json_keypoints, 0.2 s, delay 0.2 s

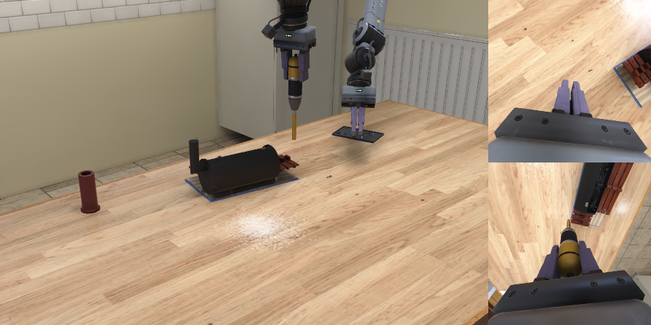R 420 -176 304, -2 12 -99, -97 -24 -1, 36. L 455 40 118, 38 -44 -81, -77 -64 -1, 8. Base. Camera 1430 -1188 647, -71 59 -38, 64 77 -1
{"right": {"points": [422.7, -189.8, 423.6, 446.9, -169.0, 304.6, 392.8, -182.6, 304.3]}, "left": {"points": [408.5, 92.7, 215.7, 443.9, 30.6, 118.3, 465.3, 48.7, 118.6]}, "base": [0.0, 0.0, 0.000]}

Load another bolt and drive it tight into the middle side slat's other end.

{"right": {"points": [391.8, -280.4, 432.4, 398.3, -264.1, 313.3, 378.9, -269.0, 313.2]}, "left": {"points": [408.8, 92.3, 215.2, 443.8, 29.9, 117.7, 466.0, 48.6, 118.1]}, "base": [-0.1, 0.0, 0.000]}
